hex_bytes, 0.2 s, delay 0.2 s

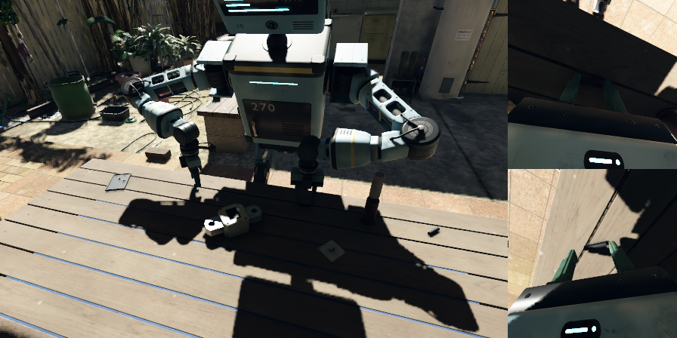R -260 649 909, 1 100 -1, 42 -1 -91, 60. L 161 662 786, 0 100 0, 99 0 -16, 43. Base. Camera 690, -2 55 83, 100 4 0

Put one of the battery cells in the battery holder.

80080080080080080074B8BB8077D38008008007AD800800800
